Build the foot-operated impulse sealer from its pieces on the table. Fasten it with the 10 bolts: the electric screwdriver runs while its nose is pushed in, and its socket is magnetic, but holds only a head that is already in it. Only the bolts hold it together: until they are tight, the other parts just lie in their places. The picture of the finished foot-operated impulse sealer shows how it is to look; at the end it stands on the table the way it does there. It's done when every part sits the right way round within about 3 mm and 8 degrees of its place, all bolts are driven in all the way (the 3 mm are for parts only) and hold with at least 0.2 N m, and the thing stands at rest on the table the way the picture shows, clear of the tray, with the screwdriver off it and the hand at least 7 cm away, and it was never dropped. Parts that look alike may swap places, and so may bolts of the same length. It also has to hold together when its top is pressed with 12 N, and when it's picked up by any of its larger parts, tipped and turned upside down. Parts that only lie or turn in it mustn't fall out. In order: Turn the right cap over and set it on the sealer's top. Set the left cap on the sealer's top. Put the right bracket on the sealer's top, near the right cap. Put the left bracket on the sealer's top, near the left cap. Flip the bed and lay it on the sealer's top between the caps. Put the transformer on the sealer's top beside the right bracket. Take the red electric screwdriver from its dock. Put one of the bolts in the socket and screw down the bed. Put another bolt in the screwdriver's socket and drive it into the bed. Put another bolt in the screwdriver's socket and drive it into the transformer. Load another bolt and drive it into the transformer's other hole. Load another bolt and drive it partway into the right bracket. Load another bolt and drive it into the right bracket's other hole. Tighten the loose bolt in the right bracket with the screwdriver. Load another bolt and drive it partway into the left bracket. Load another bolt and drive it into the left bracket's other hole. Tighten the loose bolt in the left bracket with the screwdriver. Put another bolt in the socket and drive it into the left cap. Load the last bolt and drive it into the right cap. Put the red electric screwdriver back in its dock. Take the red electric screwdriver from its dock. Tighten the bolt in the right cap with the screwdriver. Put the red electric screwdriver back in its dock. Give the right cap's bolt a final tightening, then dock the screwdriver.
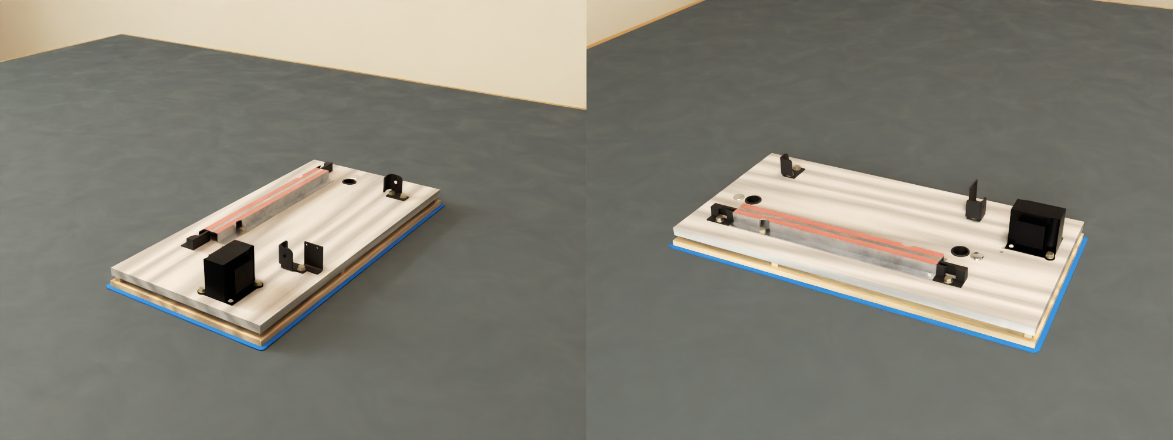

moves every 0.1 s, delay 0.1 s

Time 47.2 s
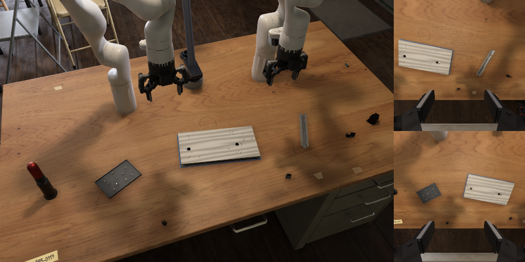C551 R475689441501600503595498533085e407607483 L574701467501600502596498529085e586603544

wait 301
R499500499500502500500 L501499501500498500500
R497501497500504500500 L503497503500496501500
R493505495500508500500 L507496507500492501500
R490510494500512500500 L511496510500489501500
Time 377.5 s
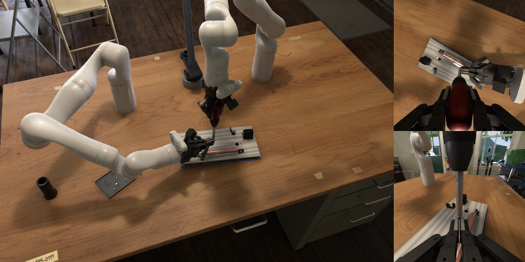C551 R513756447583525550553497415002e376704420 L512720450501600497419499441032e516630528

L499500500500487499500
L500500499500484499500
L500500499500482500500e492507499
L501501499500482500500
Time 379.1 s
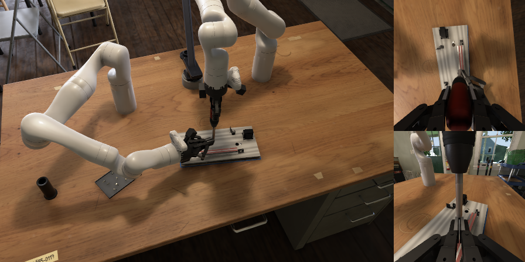C551 R513755448583525551553497415002e376704420 L513720447503600499506499400032e507638527

L500499500499482500500e493508500
L500499500500483500500
L500500500500491499500
L500500499500502499500
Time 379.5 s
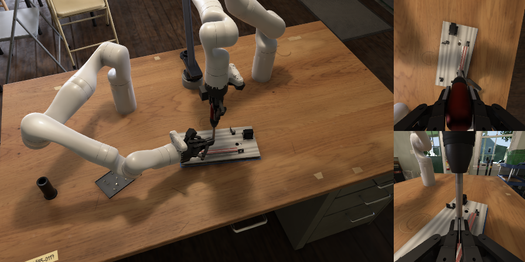C551 R513755448583524551553497415002e376704420 L513720447503600500532499405032e505640527

hold
hold
hold
hold
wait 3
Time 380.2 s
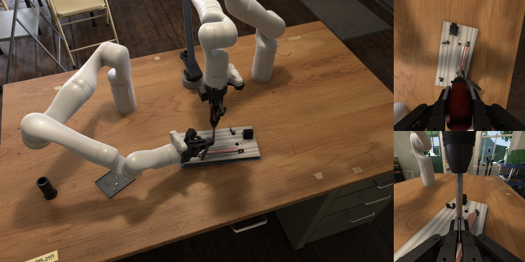C551 R513755448583525550553497415002e376704420 L513720447504600500530499405032e505640527

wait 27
R500500500500500500514
R500500500500500500505
hold
L499499501500501500500
hold
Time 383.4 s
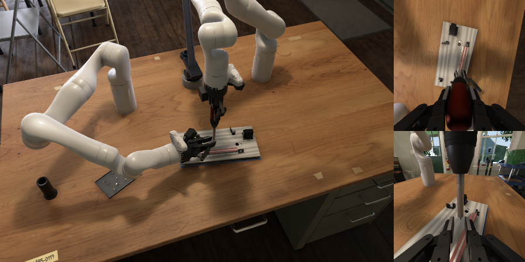C551 R513755448583525550553497415013e376704420 L513721447504600500530499405032e505641527

hold
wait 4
R499500500
R496500498 L500497500
R491500494 L501495500500501500500
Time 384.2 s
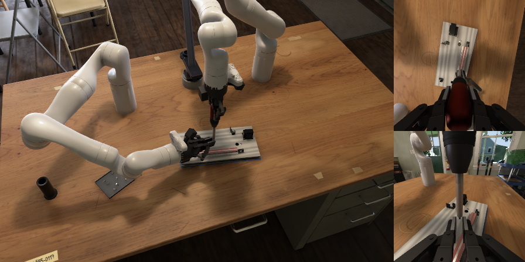C551 R513755448583525550553497415011e376704420 L513721447504600500530499404032e505640527

R484501489499500500500 L503493500500505500500
R478502485497499501500 L505493501500508500500
R473501483494499502500 L507495502500512500500
R470500484491498504500 L509498502500515500500
